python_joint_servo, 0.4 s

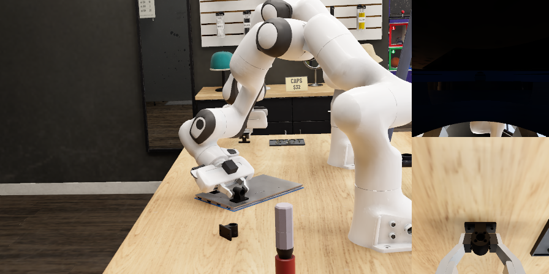R joints -24 32 -16 128 22 23 -148, 455 -718 30, 0 1 -100, -100 0 0, 23. L joints 51 48 -14 97 4 91 -9, 429 84 40, -60 56 -57, -69 -73 0, 44. Camera 285 1829 600, 13 -97 -22, -99 -12 -5
right.servo_j([-0.424, 0.552, -0.274, 2.232, 0.381, 0.399, -2.583])
right.gripper.move(0.023)
left.servo_j([0.885, 0.830, -0.239, 1.697, 0.074, 1.595, -0.164])
left.gripper.move(0.044)

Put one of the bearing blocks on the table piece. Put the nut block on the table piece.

right.servo_j([-0.363, 0.443, -0.328, 2.280, 0.324, 0.459, -2.505])
right.gripper.move(0.000)
left.servo_j([0.878, 0.768, -0.251, 1.702, 0.040, 1.638, -0.187])
